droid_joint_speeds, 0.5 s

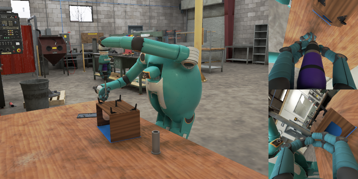R joints 12 51 -14 95 -37 63 -129, 399 -194 940, 17 98 1, 56 -9 -82, 0, tips 0 -5 128, 12 5 129, -12 4 129. L joints 120 4 -77 54 -71 90 99, 405 -199 1075, 0 -3 -100, 92 40 -1, 21, tips 0 20 144, 12 -19 146, -12 -18 146. Torso joints 484. Base. Camera 1099 1338 1319, -51 -84 -20, -85 52 -3

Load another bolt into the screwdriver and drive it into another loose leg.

[0.00, 0.00, 0.00, 0.00, 0.00, 0.00, 0.00, 1.00, 0.000, 0.000, 0.000, 0.000, 0.000, 0.000, 0.000, 0.000, 0.000, -0.03, -0.04, 0.07, -0.07, -0.05, 0.06, -1.05, 0.95, 0.000, 0.000, 0.000, 0.000, 0.000, 0.000, 0.000, 0.000, 0.000, 0.000, 0.000, 0.000, 0.000]
